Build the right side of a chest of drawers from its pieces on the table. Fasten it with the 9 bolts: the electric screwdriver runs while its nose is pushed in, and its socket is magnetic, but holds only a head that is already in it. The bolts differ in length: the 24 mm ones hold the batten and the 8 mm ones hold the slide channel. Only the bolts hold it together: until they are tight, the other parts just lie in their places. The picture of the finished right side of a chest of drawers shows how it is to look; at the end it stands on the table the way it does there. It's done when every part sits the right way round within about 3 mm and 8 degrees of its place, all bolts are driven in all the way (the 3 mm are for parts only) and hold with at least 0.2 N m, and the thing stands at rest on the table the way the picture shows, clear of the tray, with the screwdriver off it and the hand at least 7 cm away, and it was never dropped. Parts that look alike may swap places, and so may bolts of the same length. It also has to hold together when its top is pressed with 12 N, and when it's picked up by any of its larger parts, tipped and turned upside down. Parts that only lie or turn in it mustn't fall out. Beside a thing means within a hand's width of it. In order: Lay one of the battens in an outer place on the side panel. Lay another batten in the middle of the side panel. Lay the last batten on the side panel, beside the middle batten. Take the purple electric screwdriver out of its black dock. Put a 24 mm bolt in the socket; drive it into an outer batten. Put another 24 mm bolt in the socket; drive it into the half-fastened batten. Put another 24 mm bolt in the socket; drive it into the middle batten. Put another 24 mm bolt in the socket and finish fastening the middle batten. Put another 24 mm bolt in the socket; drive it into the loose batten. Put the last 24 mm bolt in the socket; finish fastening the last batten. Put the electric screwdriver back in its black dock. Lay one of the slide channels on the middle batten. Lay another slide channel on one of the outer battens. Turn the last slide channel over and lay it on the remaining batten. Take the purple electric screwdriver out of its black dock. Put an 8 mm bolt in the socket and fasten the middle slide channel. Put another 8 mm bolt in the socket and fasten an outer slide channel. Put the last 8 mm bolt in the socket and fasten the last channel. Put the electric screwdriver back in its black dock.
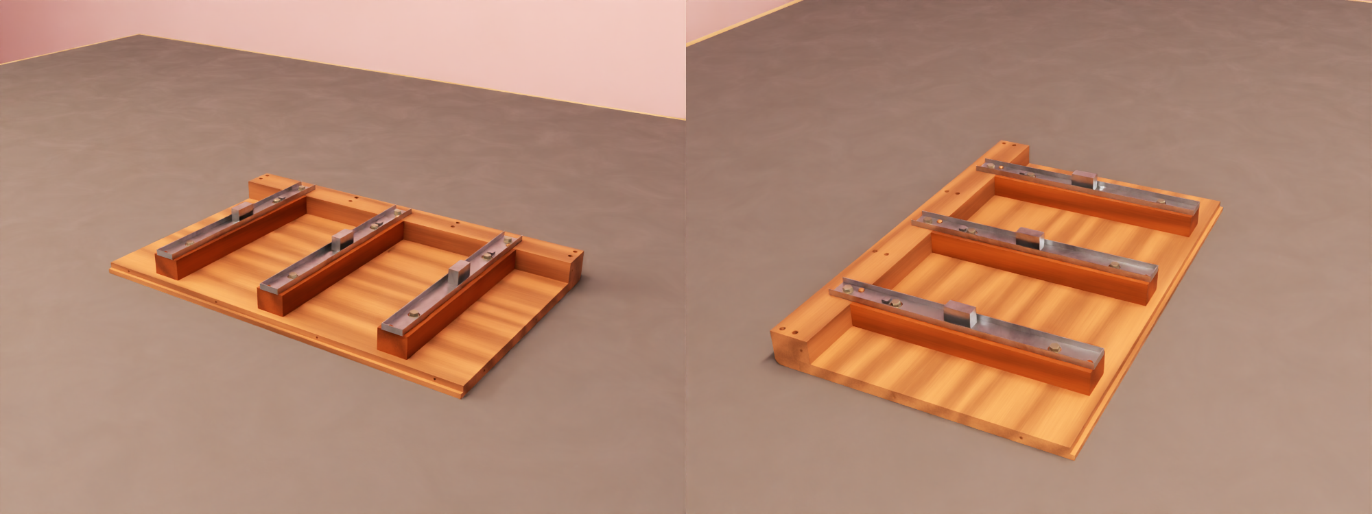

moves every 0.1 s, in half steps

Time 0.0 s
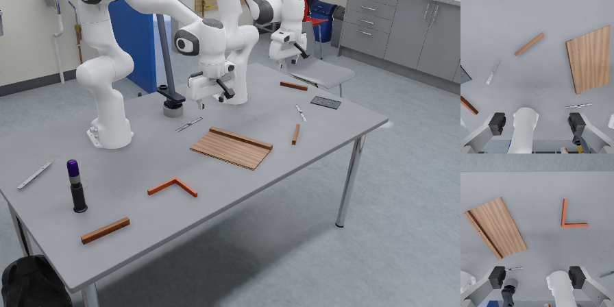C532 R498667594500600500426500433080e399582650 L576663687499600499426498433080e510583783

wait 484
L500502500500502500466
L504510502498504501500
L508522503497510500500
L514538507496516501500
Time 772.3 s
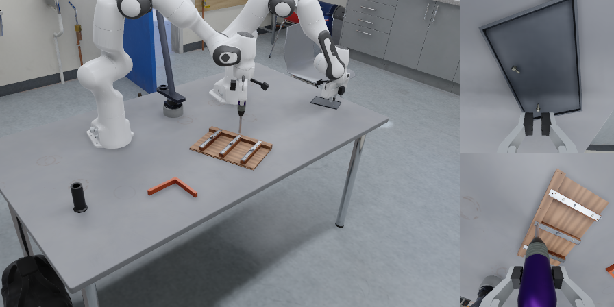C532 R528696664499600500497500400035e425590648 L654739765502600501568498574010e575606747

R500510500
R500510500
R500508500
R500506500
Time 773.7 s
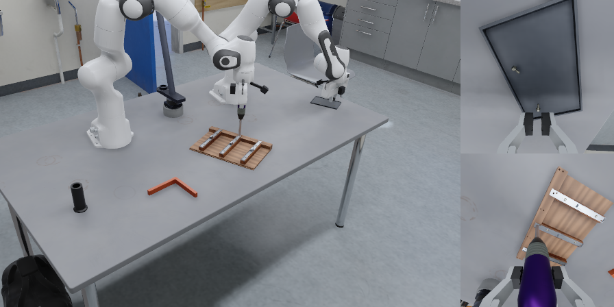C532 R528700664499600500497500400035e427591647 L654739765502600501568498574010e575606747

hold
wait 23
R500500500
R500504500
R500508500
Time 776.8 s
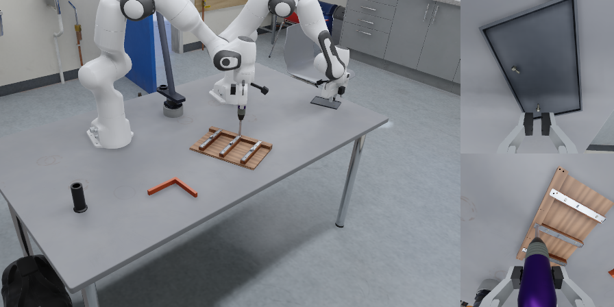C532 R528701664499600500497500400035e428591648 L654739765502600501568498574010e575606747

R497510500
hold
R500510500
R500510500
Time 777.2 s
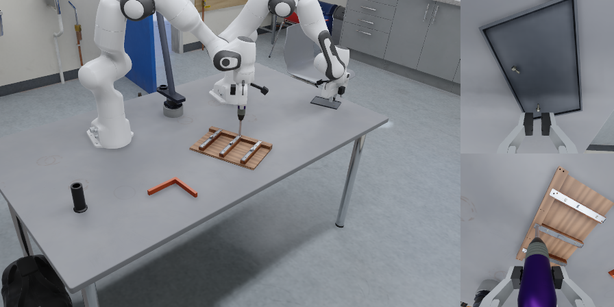C532 R528701665499600499497499400035e428591648 L654739765502600501568498574010e575606747

hold
R499510498
R499510498
hold
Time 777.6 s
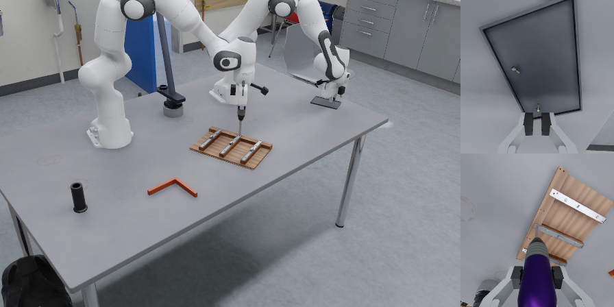C532 R528701664499600500497500400035e428591647 L654739765502600501568498574010e575606747

hold
R499512498
hold
R497510500
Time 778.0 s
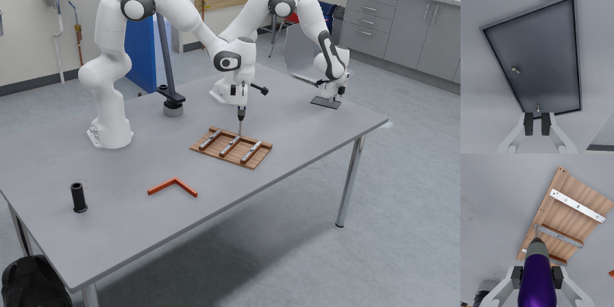C532 R528702664499600500497500400035e428591647 L654739765502600501568498574010e575606747

hold
hold
R499510498
hold
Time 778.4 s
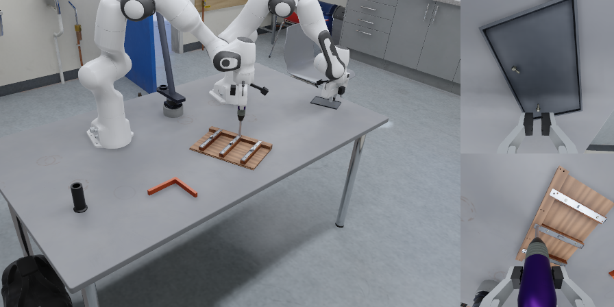C532 R528702664499600500497500400035e428591647 L654739765502600501568498574010e575606747

hold
hold
hold
R500512500
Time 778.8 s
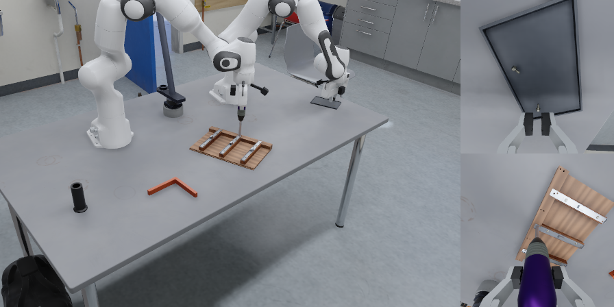C532 R528702664499600500497500400035e428591647 L654739765502600501568498574010e575606747

hold
R497510500
hold
hold
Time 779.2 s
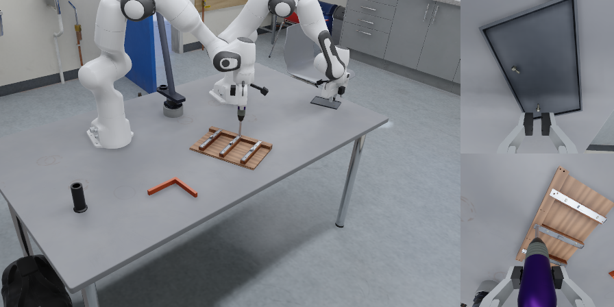C532 R528702665499600499497499400035e428591647 L654739765502600501568498574010e575606747

hold
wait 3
Re504502507
hold
hold
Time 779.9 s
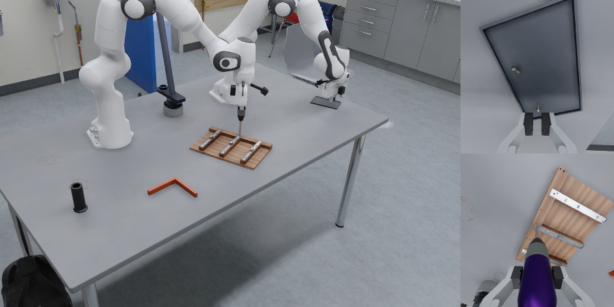C532 R528702665499600499497499400035e428591648 L654739765502600501568498574010e575606747

R499508498
R499502498
R499498498
R499498498
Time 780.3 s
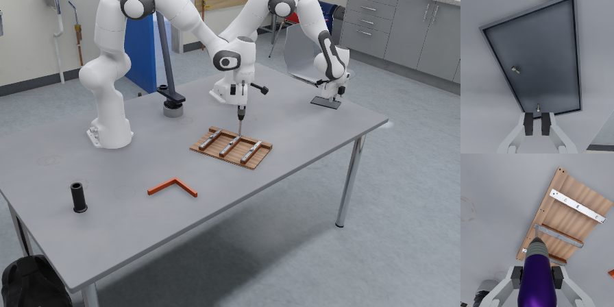C532 R528701665499600499497499400035e428591649 L654739765502600501568498574010e575606747

R497498497502500499500
R496500493505500496500
R494500487509500495500
R490500479513500494500
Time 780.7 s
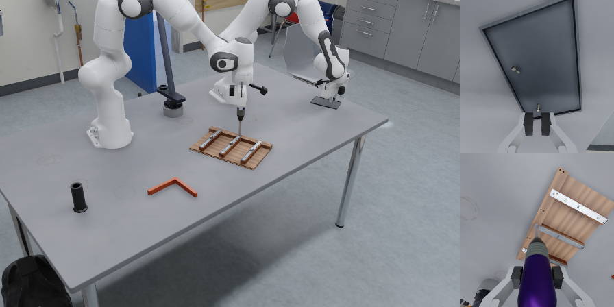C532 R527701662502600505497505400035e426590648 L654739765502600501568498574010e575606747

R488502476516500491500
R486502475518502490500
R485504473518502490500
R486506472519502491500
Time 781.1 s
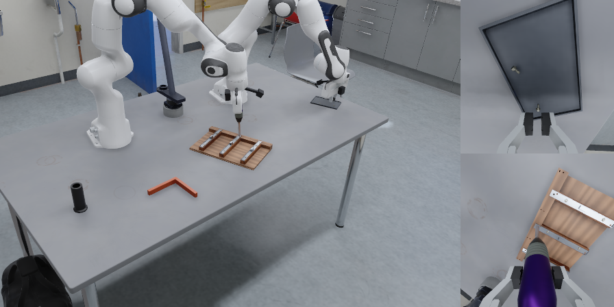C532 R524702657510598520498520402035e422588647 L654739765502600501568498574010e575606747

R486506472519500491500
R488506476515500493500
R489506481510500494500
R493504485506500498500
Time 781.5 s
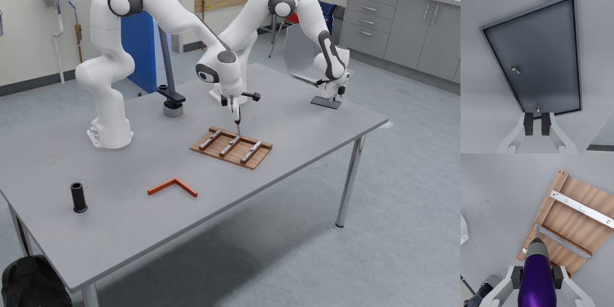C532 R522703652517593532500532405035e420588645 L654739765502600501568498574010e575606747

R494502487504502499500
R495494491
R495486491
R495470488
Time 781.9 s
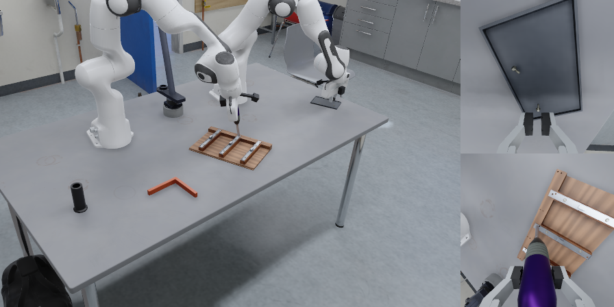C532 R521702651517593532499533406035e419587645 L654739765502600501568498574010e575606747

R495462485
R494462487
R495470491
R498484494
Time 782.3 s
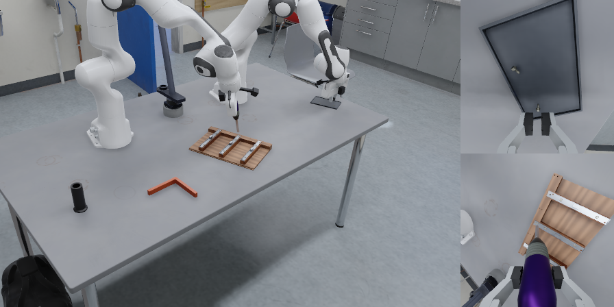C532 R520695648517593532499532405035e414585648 L654739765502600501568498574010e575606747

hold
hold
R501498502
hold
hold
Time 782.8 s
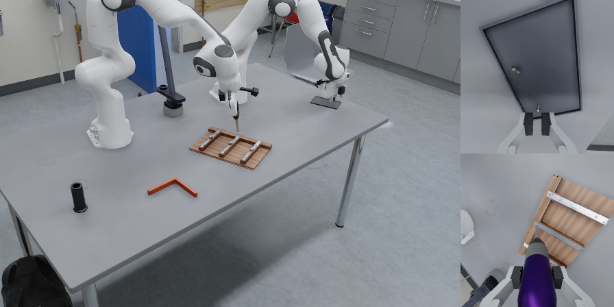C532 R520695648517593532499533405035e414585648 L654739765502600501568498574010e575606747

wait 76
L501504502500502500500
L501508502
L501516502500502500500
L503518500500504500500
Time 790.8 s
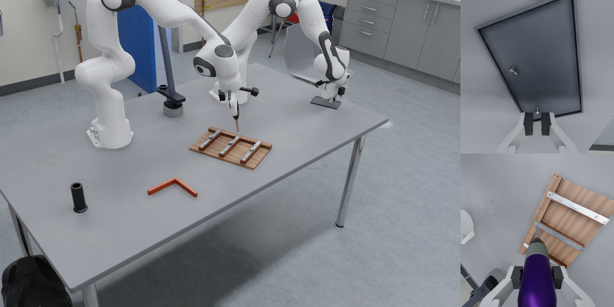C532 R520695648517593532499533405035e414585648 L654740765502600501568498573010e576607747

L501520502
L501516502
L500516500
L500514497
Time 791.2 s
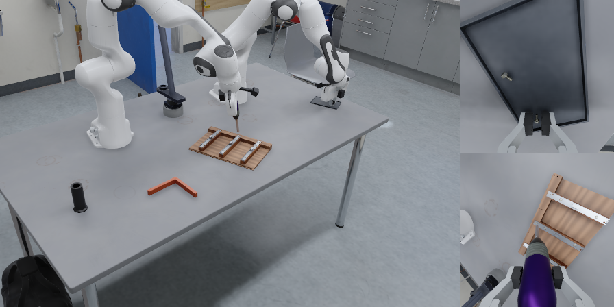C532 R520695648517593532499533405035e414585648 L654744766502600501569498572010e578609747

L500508500
L500504500500500500497
hold
L500500500
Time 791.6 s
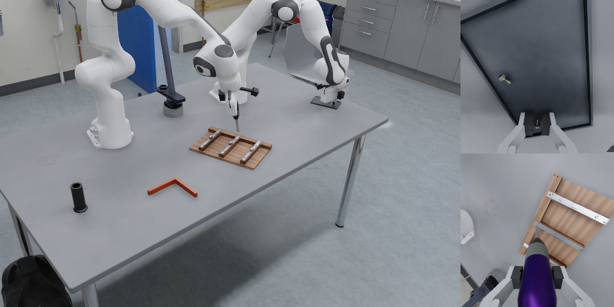C532 R520695648517593532499533405035e414585648 L654745765502600501570498572010e579610746

L501500502500500500497
L500500500500500500497
hold
hold
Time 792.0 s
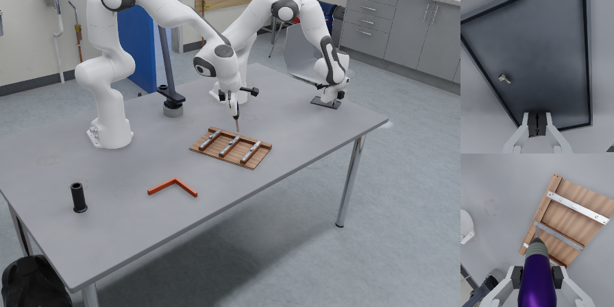C532 R520695648517593532499533405035e414585648 L654745765502600501570498572002e579610746

L500500500500500500504
hold
hold
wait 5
Le498504489
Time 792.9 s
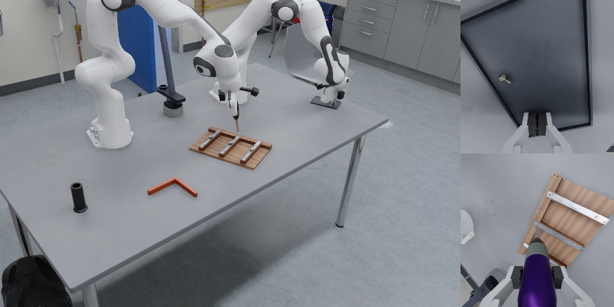C532 R520695648517593532499533405035e414585648 L654745765502600501570498572002e579610746

hold
hold
hold
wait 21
L500500500500500500490
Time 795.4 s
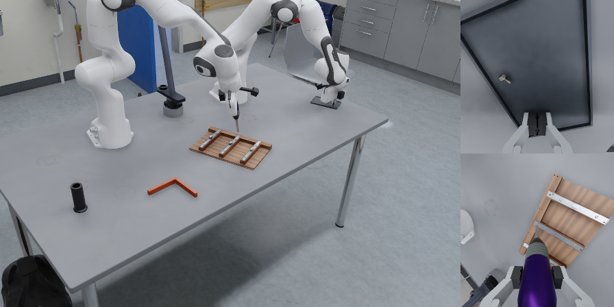C532 R520695648517593532499533405035e414585648 L654745765502600501570498572002e578611745

R500494500 L500494500
R500488500 L500488500
R502474499498502501500 L496474495497500500500
R506464498498504504500 L491464489496502501500
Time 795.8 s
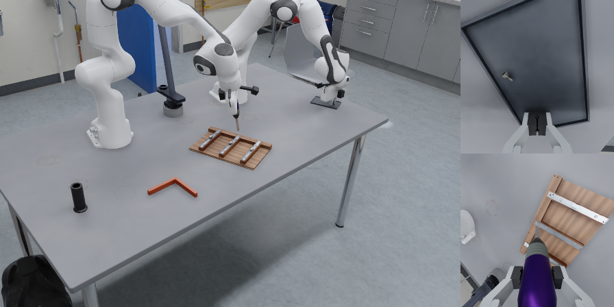C532 R520693648516593532499532405035e413585649 L654743765502600501570498572002e577609746

R511452498495508507500 L479450476491506502500
R516448497494514511500 L465448462485510505500
R524440495489520512500 L451444450477512504500
R530442495488524513500 L438448437470516505500
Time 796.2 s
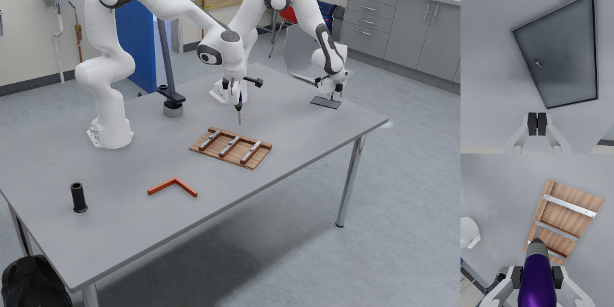C532 R523682647513596525487527405035e411584651 L647732758500600490574507567002e568599751

R531442497486526515500 L430448428467518505500
R533446498486528515500 L426448424464520504500
R534444497483528514500 L426452424464522504500
R534444497482528513500 L426460424466522503500
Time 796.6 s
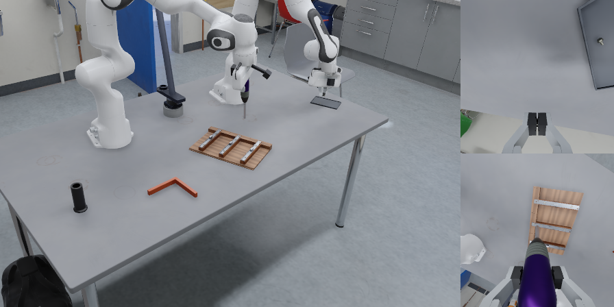C532 R530671647506599513465514407035e413585650 L632721743495594467582523552002e555589760

R531452497485526510500 L424470421467524505500
R526466496488522508500 L421476418469528503500
R521482497490518506500 L418484417471530504500
R516488500493512504500 L417490416471530504500
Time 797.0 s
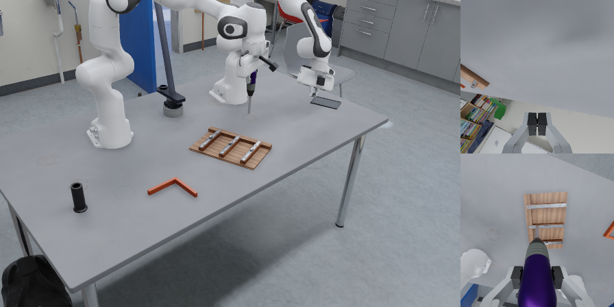C532 R536663647501600502449502414035e418587648 L616716726485585449590533529002e547586764

R509496498496506501500 L415496417474530504500
R504502499498502501500 L416498414474532504500
L416498414474532501500
L417498416474532501500
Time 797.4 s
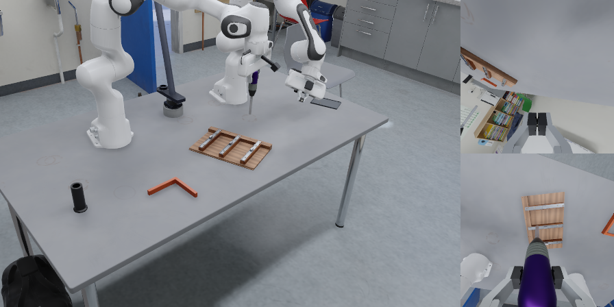C532 R537663647499600500447500416035e420588647 L598716709471574440593537502002e545585762

L418498417474532501500
L417500419474532501500
L417500419473530499500
L417500419472530501500
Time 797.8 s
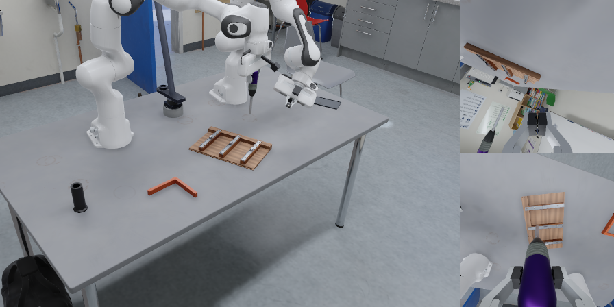C532 R537663647499600500447500415035e420587647 L581715692457563435590534474002e544586757

L418500420470530499500
L419498419470528499500
L418492417469526498500
L418488417469524498500
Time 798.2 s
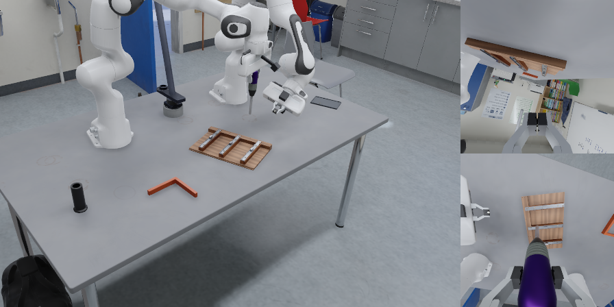C532 R537663647499600500447500415035e420587647 L566715677446552434584527452002e545589749

L419486419466524498500
L419488422465522499500
L425490425467518499500
L430492428472514501500
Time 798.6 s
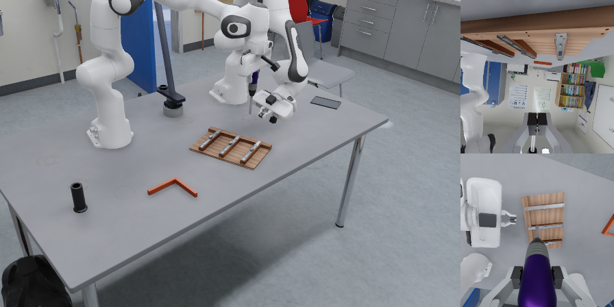C532 R537663647499600500447500415035e420587647 L550712661435537433574511434002e545592741

L439498439479512500500
L453502451484508500500
L468502466490504501500
L481504482
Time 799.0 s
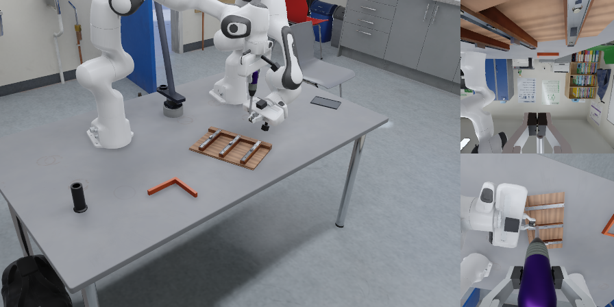C532 R537663647499600500447500415035e420587647 L538712649430527434569501427002e546595735

L491504492
hold
hold
L500500500
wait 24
R498500501
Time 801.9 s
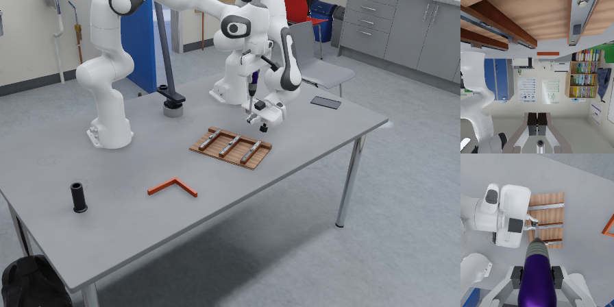C532 R537663647499600500447500415035e420587647 L536712648430527434569500427002e546596734

R498504501500502500500
R497510503
R497516503
R497518503
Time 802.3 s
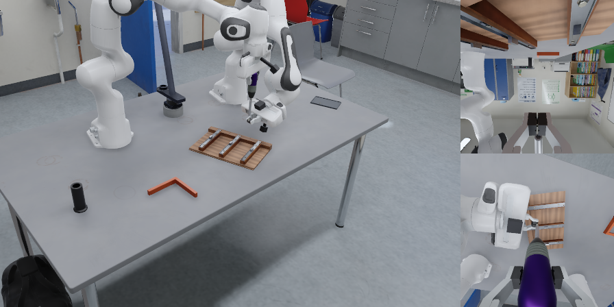C532 R537666647499600500446500416035e420587647 L536712648430527434569500427002e546596734

R497518503
R498514501
R498512501500502500500 L500498500
R500508500
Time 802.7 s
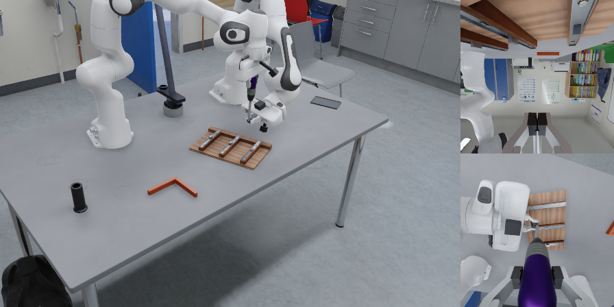C532 R536669647499600500445500416035e421588646 L536712648430527434569500427002e546596734

R500504500 L500498500499500498500
R500502500500494500500
R500502500500484500500
R500502500500486500500
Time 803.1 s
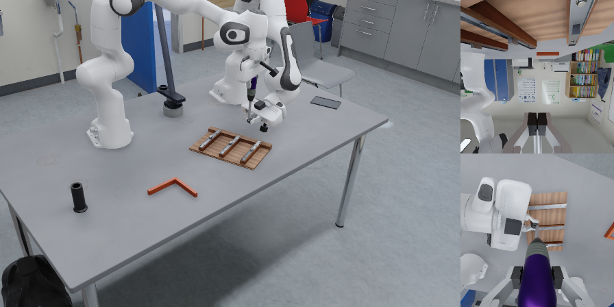C532 R536669647499600500451500413035e421588646 L536712648430527434569500427002e545595735

R500502500500504500500
R500502500500520500500
R500500500500528500500
R499500498500524500500
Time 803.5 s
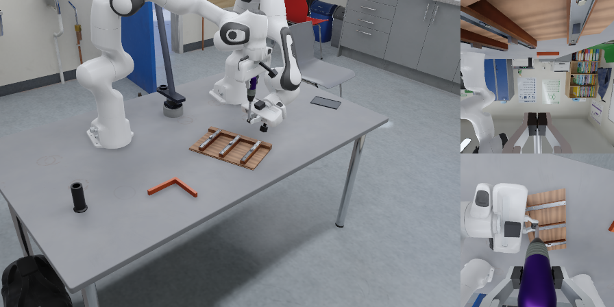C532 R537670647499600500439500421035e421588646 L536712648430527434569500427002e545595735

hold
R500500500
hold
hold
Re499500508
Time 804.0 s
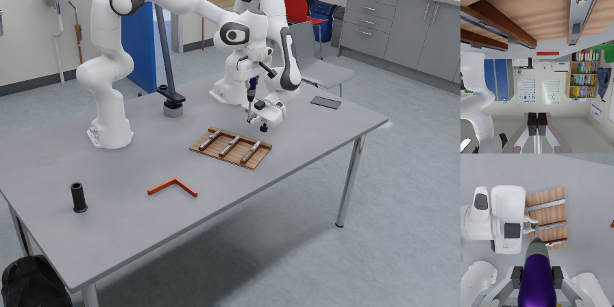C532 R537670647499600500437500422035e421588646 L536712648430527434569500427002e545595735

hold
hold
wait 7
L500500500
L500500500500500500514
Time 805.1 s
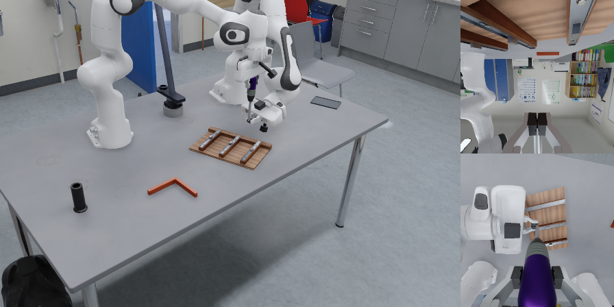C532 R536670647500600500437500422035e421588648 L536712648430527434569500427002e545595735

L500500500500500500508
hold
hold
hold
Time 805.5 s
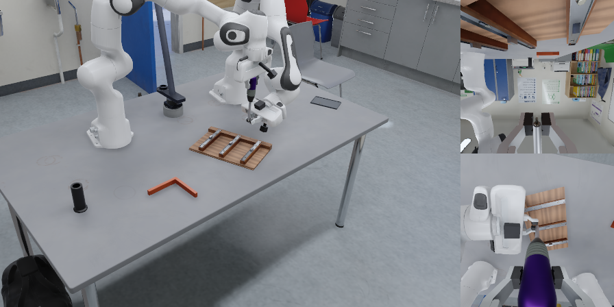C532 R536670647499600500437500422035e421588647 L536712647430527434569499427010e545595735

hold
R500496500 L503500503
L507500505
R500494500 L516498513
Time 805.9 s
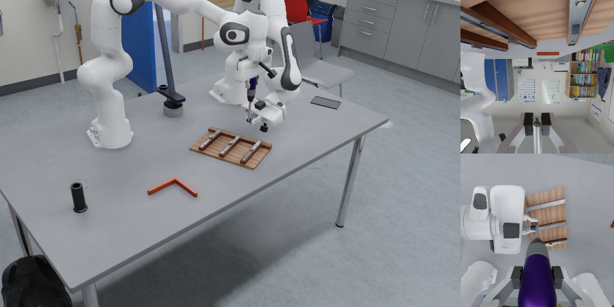C532 R536670647499600500437500422035e421588648 L537712648430527434569500427010e546595735

R498494501 L525496523
R492496509 L538496538502500496500
R482504519 L552498551502500490500
R470512529 L561500561501502483500
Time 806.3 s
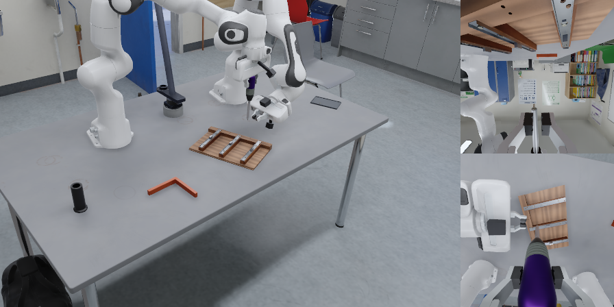C532 R535670648500600500437500422035e419587649 L543712654431529434569499427010e546593739

R459524538 L563504567503504479500
R447532549499500498500 L566510573505506472500
R435544559 L569514580507506468500
R429548564 L572516583505506466500
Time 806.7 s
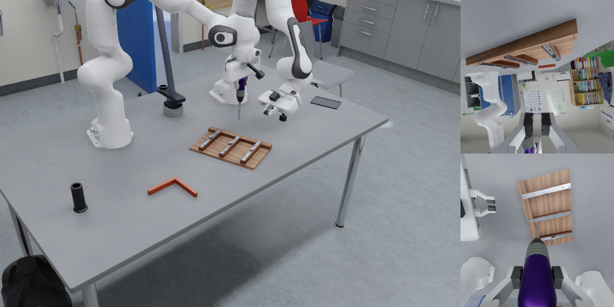C532 R526675657501600500437500422035e412584654 L556713668435542436566489425010e546590747

R426552567498500501500 L572518580507506468500
R430550563 L572518578508506467500
R439550555 L578516578508508467500
R454546542 L584514578510510465500
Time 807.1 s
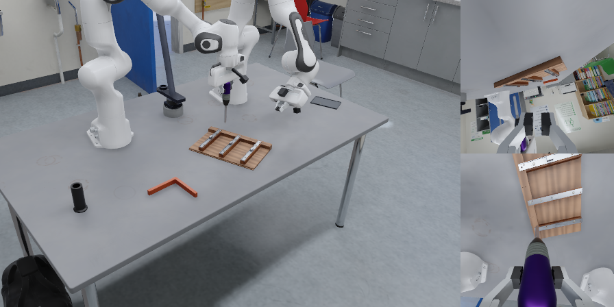C532 R510688672501600499437500423035e405583660 L574717687446560442557476422010e545587753

R468540530 L588514577510510465500
R480530517 L587514576510510465500
R491520508 L582516574509510468500
R498512501 L578516575512510471500
